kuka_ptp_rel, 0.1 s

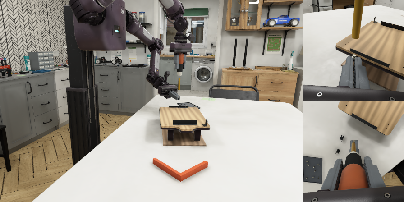R joints 118 1 -118 92 -61 26 42, 459 39 288, 1 0 -100, -67 -74 0, 35. L joints 45 49 -114 101 43 -3 -128, 448 47 120, 68 -69 -24, -71 -70 0, 2. Torso joints 808. Base. Camera 633 -1108 395, -27 93 -25, 96 28 1

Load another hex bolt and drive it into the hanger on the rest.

R: PTP_REL {A1 -0.21, A2 -0.08, A3 -0.07, A4 -0.02, A5 0.10, A6 -0.20, A7 0.06}
R: GRIP(0.4)
L: GRIP(0.3)
